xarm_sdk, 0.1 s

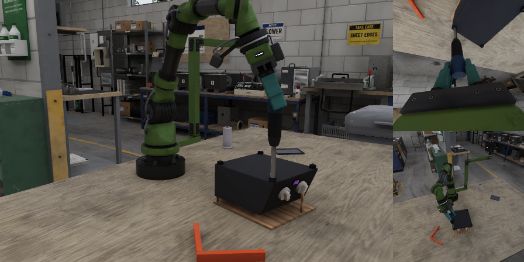R 487 -127 294, 34 24 -91, -54 84 2, 34. Camera 821 -805 378, -62 76 -20, 77 64 0
arm.set_servo_cartesian([487.1, -126.9, 294.0, 178.9, 24.2, -147.6])
arm.set_gripper_position(309)

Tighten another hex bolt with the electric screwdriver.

arm.set_servo_cartesian([487.9, -126.3, 290.0, 178.9, 24.3, -147.7])
arm.set_gripper_position(8)
